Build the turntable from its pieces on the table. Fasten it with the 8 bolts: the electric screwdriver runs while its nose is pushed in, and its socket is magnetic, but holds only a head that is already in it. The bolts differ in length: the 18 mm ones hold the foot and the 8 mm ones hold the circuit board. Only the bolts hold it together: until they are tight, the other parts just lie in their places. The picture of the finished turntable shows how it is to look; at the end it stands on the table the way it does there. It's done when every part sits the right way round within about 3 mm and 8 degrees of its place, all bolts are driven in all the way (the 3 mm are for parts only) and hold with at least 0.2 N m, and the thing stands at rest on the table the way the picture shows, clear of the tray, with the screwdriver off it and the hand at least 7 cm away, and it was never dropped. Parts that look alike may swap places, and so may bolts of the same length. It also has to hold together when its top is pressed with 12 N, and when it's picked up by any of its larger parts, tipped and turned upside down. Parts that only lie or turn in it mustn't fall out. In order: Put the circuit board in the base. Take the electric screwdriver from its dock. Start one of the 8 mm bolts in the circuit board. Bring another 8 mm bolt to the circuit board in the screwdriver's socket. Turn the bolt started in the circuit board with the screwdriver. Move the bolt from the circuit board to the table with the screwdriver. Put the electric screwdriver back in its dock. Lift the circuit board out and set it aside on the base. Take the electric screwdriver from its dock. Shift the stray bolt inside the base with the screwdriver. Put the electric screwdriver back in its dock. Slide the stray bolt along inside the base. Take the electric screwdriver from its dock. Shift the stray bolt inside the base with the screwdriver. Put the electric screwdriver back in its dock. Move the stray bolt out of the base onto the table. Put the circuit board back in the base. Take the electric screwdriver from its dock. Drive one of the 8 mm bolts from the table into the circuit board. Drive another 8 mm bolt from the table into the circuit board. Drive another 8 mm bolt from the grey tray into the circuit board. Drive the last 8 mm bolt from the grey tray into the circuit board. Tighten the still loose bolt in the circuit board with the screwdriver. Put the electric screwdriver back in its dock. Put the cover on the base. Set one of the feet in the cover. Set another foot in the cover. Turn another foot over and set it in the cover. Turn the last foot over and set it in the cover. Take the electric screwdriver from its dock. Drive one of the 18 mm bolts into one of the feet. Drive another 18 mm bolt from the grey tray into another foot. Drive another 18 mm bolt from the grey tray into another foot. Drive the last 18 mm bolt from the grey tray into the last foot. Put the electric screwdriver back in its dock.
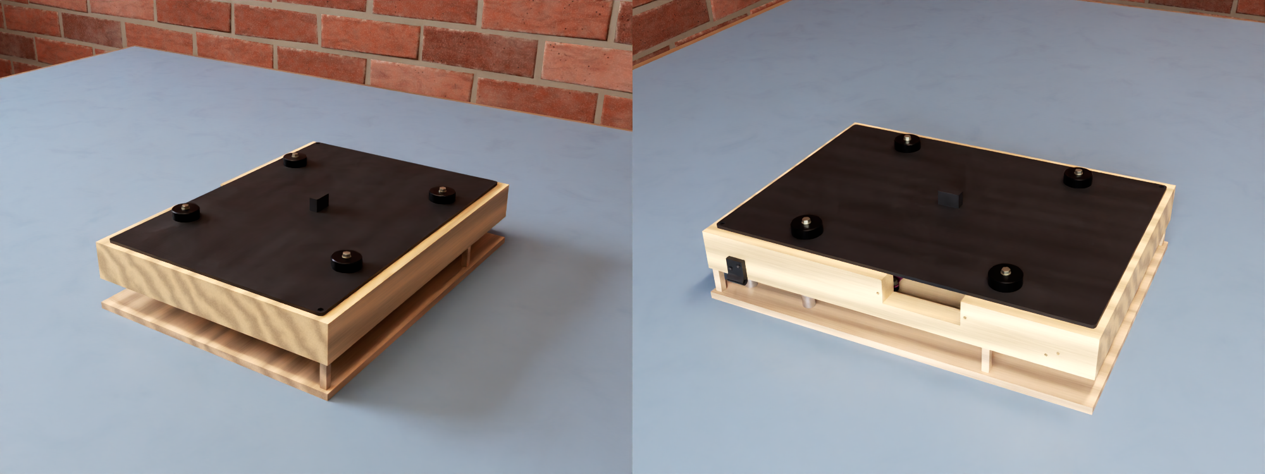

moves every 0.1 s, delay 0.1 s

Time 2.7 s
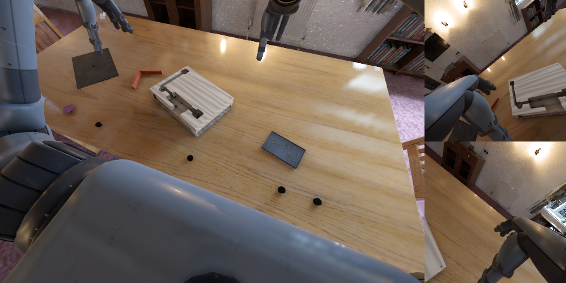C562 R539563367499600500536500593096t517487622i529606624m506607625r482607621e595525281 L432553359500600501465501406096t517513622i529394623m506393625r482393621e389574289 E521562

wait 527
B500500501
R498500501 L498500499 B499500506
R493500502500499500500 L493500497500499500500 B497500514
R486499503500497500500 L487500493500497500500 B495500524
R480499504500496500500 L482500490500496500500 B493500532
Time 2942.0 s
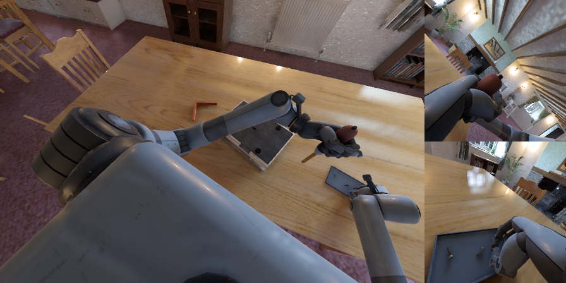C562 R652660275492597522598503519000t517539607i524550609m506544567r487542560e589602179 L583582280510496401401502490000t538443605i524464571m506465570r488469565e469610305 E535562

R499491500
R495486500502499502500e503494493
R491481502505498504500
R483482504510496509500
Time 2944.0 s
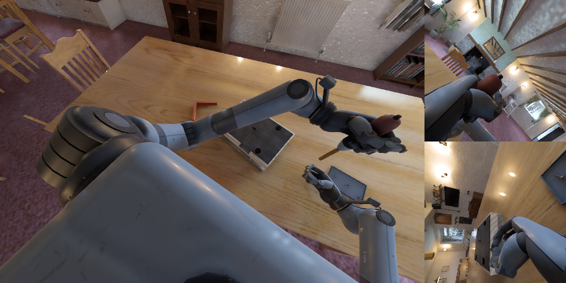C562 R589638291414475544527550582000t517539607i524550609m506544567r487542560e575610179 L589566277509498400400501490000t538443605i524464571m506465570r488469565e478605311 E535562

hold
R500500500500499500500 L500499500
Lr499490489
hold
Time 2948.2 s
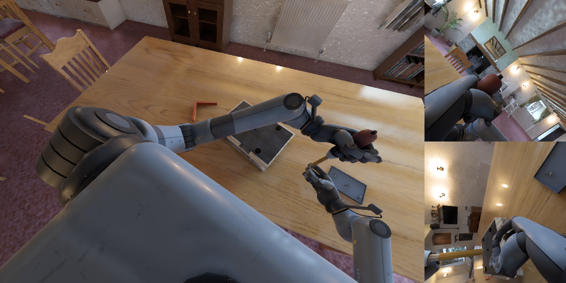C562 R588630292427474564543555572000t517539607i524550609m506544567r487542560e568606167 L590580276510498401400501490000t538443605i524464571m506465570r488469565e474607309 E535562

hold
R499500500
Lr499490488
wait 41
R499497500t502504498i500497498 Li501490485
R499493500501502500500
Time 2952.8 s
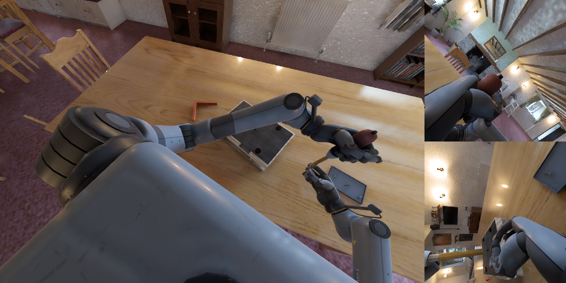C562 R588630292427474564543555572000t517539607i524550609m506544567r487542560e568606167 L590580276510498401400501490000t538443605i524464571m506465570r488469565e474607309 E535562

R499492500
R499493500m500500501
R500494501
R500495501
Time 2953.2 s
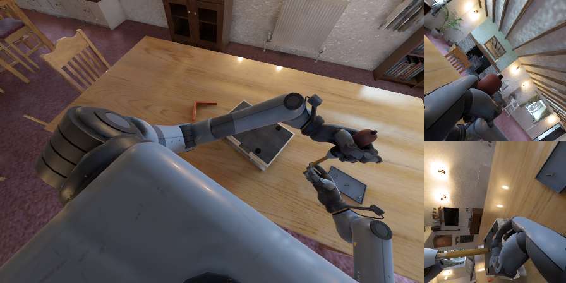C562 R588627292429473565544554571000t518539607i524550609m506544567r487542560e568606166 L590580276510498400400501490000t538443605i524464571m506465570r488469565e475607309 E535562

R499496501
R498498501
hold
R498499501
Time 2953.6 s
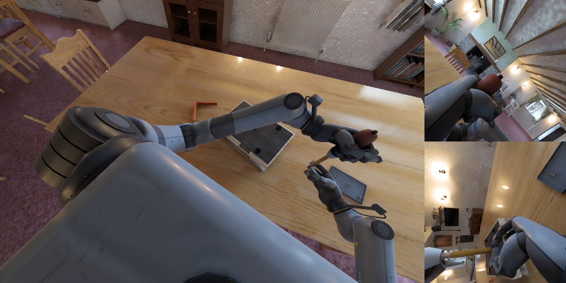C562 R588625292429473565544554571000t518539607i524550609m506544568r487542560e568606166 L590580276510498400400501490000t538443605i524464571m506465570r488469565e475607309 E535562

R497500501
R497500501
R498499500498500498500
R500499499494500494500 Li501490486
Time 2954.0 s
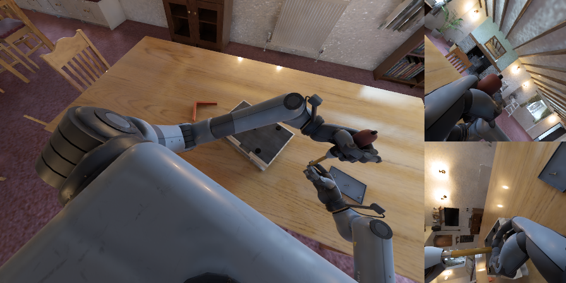C562 R587625293428474565545554571000t518539607i524550609m506544568r487542560e568605165 L590580276510498401401501490000t538443605i524464571m506465570r488469565e474607309 E535562

R501498499492500492500
R502497498492500491500e520482489
R502498498493500492500
R501498499494501493500 Lr499490489
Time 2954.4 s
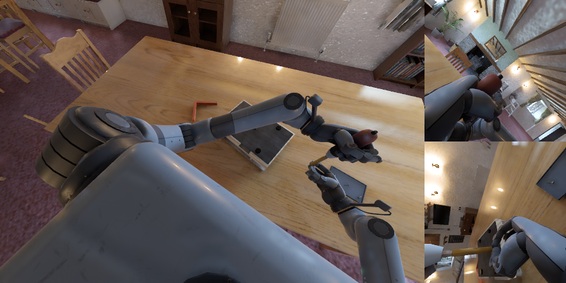C562 R587625292426490567551556565000t518539607i524550609m506544568r487542560e576598161 L590580276510498401400501490000t538443605i524464571m506465570r488469565e474607309 E535562

R500499500496501496500
R500499500
hold
hold
